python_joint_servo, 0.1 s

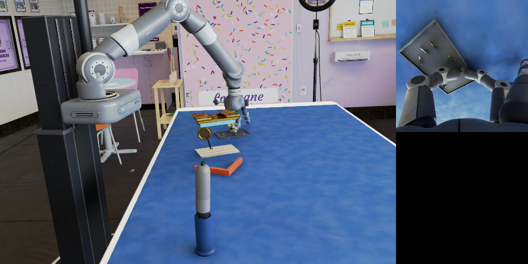R joints -44 53 1 87 -11 44 -51, 498 438 9, 0 3 -100, 12 99 3, 7, tips 0 -16 158, 30 125 157, 0 14 160, -30 122 159. Torso joints 742. Base. Camera 779 -1210 504, -26 92 -28, 96 26 -6
arm.servo_j([-0.769, 0.934, 0.012, 1.526, -0.188, 0.766, -0.885])
arm.gripper.move(0.007)
arm.move_thumb(0.000, -0.016, 0.158)
arm.move_index(0.030, 0.125, 0.157)
arm.move_middle(0.000, 0.014, 0.160)
arm.move_ring(-0.030, 0.122, 0.159)
torso.move(0.742)
base.move(0.000, 0.000, 0.000)

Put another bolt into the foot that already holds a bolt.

arm.servo_j([-0.770, 0.936, 0.011, 1.525, -0.189, 0.766, -0.885])
arm.gripper.move(0.002)
arm.move_thumb(0.000, -0.011, 0.158)
arm.move_middle(0.000, 0.010, 0.160)
arm.move_ring(-0.030, 0.124, 0.157)
